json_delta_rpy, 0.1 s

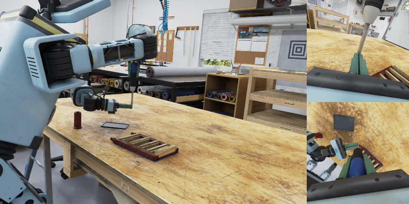R 532 -48 323, 0 0 -100, 87 -49 0, 32. L 524 -43 151, 87 -49 -8, -49 -87 2, 2. Base. Camera -310 -1119 447, 67 72 -19, 74 -67 6

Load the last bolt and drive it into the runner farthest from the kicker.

{"right": {"position": {"x": 0.1, "y": 0.0, "z": 1.9}, "grip": 0.00}, "left": {"grip": 0.03}}
